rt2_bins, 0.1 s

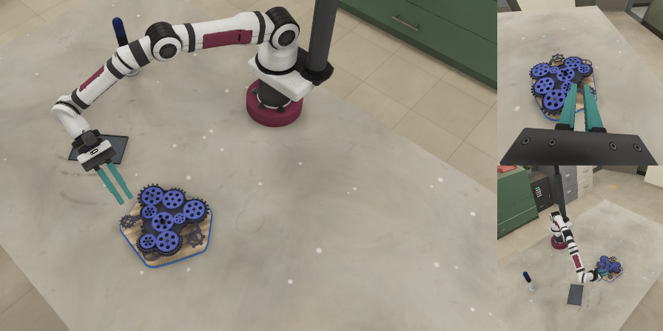R 533 -19 91, 11 82 -56, 98 -19 -10, 12. Camera 731 574 1024, -42 -39 -82, -68 73 0

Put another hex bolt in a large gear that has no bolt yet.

0 123 110 127 111 131 127 217
